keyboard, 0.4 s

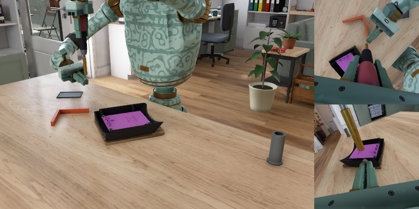R -302 388 1243, 66 26 -70, -74 8 -66, 4. L -290 190 1228, -1 100 0, 37 0 93, 34. Base. Camera 1284, 0 37 93, 100 0 0

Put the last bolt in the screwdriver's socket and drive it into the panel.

R> d4 r2 s4 k3 q1 j1 x4 L> x10
